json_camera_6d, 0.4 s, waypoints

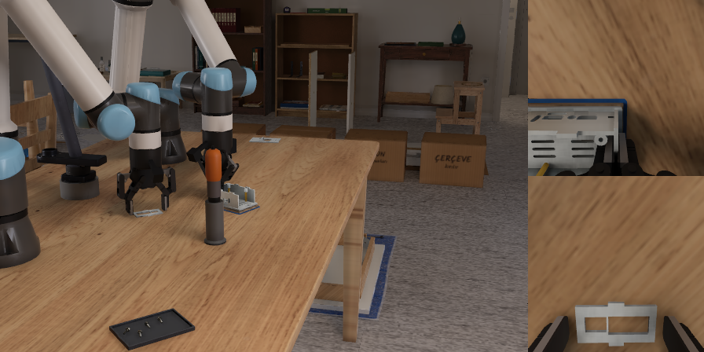R -283 74 1631, -1 96 27, -89 11 -44, 78. L -117 28 1705, -1 96 26, -77 -17 62, 2. Camera 524, 0 -96 -27
{"right": {"position": [-0.283, 0.074, 1.631], "rotation": [0.456, 0.241, -0.857, -0.890, 0.113, -0.442], "gripper": 0.078}, "left": {"position": [-0.117, 0.028, 1.705], "rotation": [-0.642, 0.199, -0.741, -0.767, -0.174, 0.618], "gripper": 0.002}}

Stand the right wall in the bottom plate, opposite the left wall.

{"right": {"position": [-0.283, 0.074, 1.630], "rotation": [0.455, 0.242, -0.857, -0.890, 0.114, -0.441], "gripper": 0.074}, "left": {"position": [-0.116, 0.029, 1.706], "rotation": [-0.642, 0.206, -0.739, -0.767, -0.173, 0.618], "gripper": 0.000}}
